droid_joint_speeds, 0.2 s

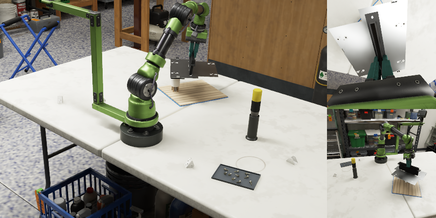R joints 10 34 33 74 -34 85 -43, 487 129 961, 3 17 -99, -63 77 12, 11. Camera -1131 -1054 1618, 69 58 -43, 65 -76 3

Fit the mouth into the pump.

[-0.02, -0.08, -0.01, 0.13, -0.01, -0.14, 0.10, 1.00]
